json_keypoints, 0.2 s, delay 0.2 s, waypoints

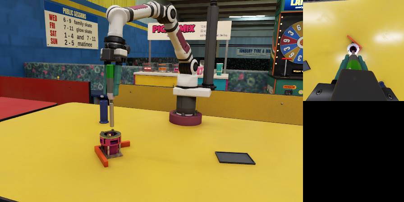R 492 -167 220, 14 -2 -99, -16 -99 0, 28. Camera 1145 195 340, -93 -31 -20, -32 95 2
{"arm": {"points": [474.8, -164.5, 338.7, 495.7, -143.4, 220.0, 488.3, -190.7, 219.9]}}

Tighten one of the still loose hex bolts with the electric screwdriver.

{"arm": {"points": [479.5, -172.5, 338.3, 498.0, -165.8, 219.5, 494.8, -185.9, 219.6]}}
